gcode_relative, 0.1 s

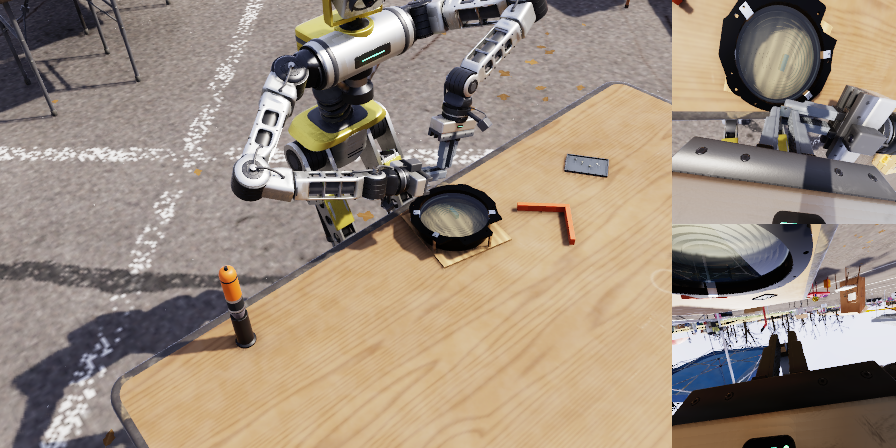R 373 -13 140, 9 95 -29, -99 7 -8, 12. L 374 5 163, 6 -29 -96, -9 -96 28, 14. Base. Camera 1278 -940 1188, -61 40 -68, 61 79 -8

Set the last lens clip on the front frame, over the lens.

T1 G91 G1 X-0.3 Y-6.6 Z1.8
T2 G91 G1 X0.1 Y2.4 Z5.3 A0.0 B0.5 C1.0 S8.8
